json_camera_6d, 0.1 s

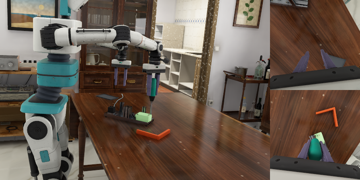R 97 18 1594, -7 98 20, -82 6 -56, 37. L -104 -43 1976, -7 97 21, -98 -11 16, 50. Base. Camera 1292, 7 -97 -21
{"right": {"position": [0.097, 0.018, 1.594], "rotation": [0.564, 0.203, -0.801, -0.823, 0.059, -0.564], "gripper": 0.037}, "left": {"position": [-0.104, -0.043, 1.976], "rotation": [-0.181, 0.196, -0.964, -0.981, -0.108, 0.162], "gripper": 0.050}, "base": [0.000, 0.000, 0.000]}

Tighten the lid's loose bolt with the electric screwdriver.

{"right": {"position": [0.097, 0.023, 1.594], "rotation": [0.564, 0.202, -0.801, -0.823, 0.060, -0.565], "gripper": 0.000}, "left": {"position": [-0.104, -0.043, 1.976], "rotation": [-0.182, 0.195, -0.964, -0.981, -0.108, 0.163], "gripper": 0.050}, "base": [0.000, 0.000, 0.000]}
